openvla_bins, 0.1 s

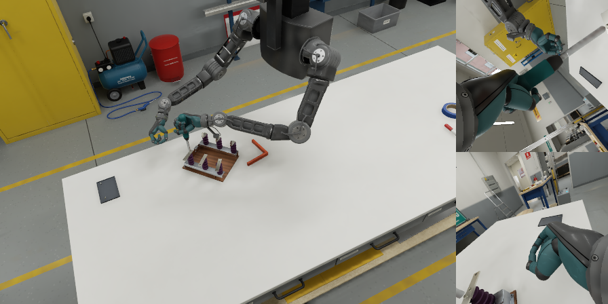R -337 -40 1782, 46 87 -14, -87 42 -27, 0, tips 18 39 106, 19 51 108, 6 43 70, -10 40 62. L -250 -95 1569, -80 49 -33, 58 52 -62, 0, tips 36 -63 103, 20 -36 69, 5 -35 69, -9 -32 63. Base. Camera 1340, -8 -69 -71

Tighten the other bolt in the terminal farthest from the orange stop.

128 128 128 128 128 128 1 128 128 128 128 128 128 128 128 128 128 128 128 128 129 129 128 128 128 0 128 128 128 128 128 128 128 128 128 128 128 128 128 128 128
